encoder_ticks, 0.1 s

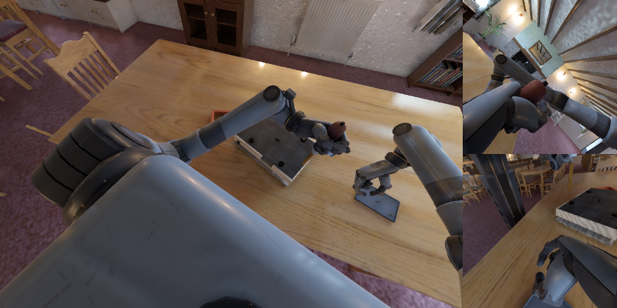R joints 53 38 -55 55 93 -110 -71, 500 -294 68, -50 -43 -75, -38 89 -26, 3, tips 18 32 107, 25 60 109, 6 44 75, -13 41 66. L joints 16 22 -23 115 110 -67 30, 389 -79 308, -77 -64 2, -64 77 -1, 0, tips 38 -58 105, 24 -37 71, 6 -36 70, -12 -32 65. Torso joints 675. Base. Head 35 62. Camera 103 37 650, 38 27 -88, 57 -82 0
2647,2486,1424,2673,3107,799,1236,3,18,32,107,25,60,109,6,44,75,-13,41,66,2235,2301,1789,3352,3295,1285,2384,0,38,-58,105,24,-37,71,6,-36,70,-12,-32,65,675,0,0,2048,2446,2756

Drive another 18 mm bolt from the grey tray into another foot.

2646,2497,1408,2695,3069,801,1060,3,18,33,107,25,60,109,6,44,75,-13,41,66,2237,2303,1789,3354,3293,1285,2385,0,37,-60,104,25,-45,56,7,-43,59,-12,-42,55,675,0,0,2048,2445,2756
